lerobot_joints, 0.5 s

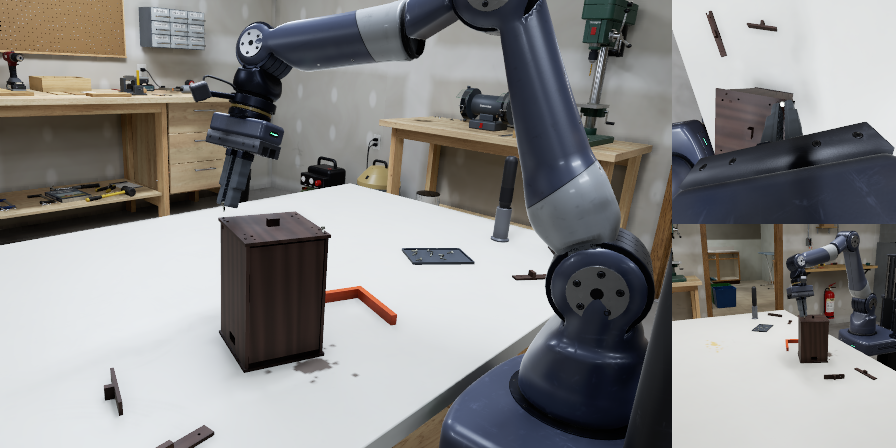R joints -16 32 68 18 77 -84, 532 208 227, -1 31 -95, 99 10 2, 6. Torso joints 405. Base. Camera -126 683 436, 65 -71 -29, -72 -69 6
{"j1.pos": -16.2, "j2.pos": 31.9, "j3.pos": 67.5, "j4.pos": 18.2, "j5.pos": 76.8, "j6.pos": -83.6, "grip.pos": 5, "t1.pos": 405.0, "forward.pos": 0.0, "left.pos": 0.0, "turn_left.pos": 0.0}

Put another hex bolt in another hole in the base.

{"j1.pos": -16.1, "j2.pos": 32.1, "j3.pos": 68.0, "j4.pos": 18.2, "j5.pos": 76.1, "j6.pos": -83.8, "grip.pos": 0, "t1.pos": 405.0, "forward.pos": 0.0, "left.pos": -0.2, "turn_left.pos": 0.0}
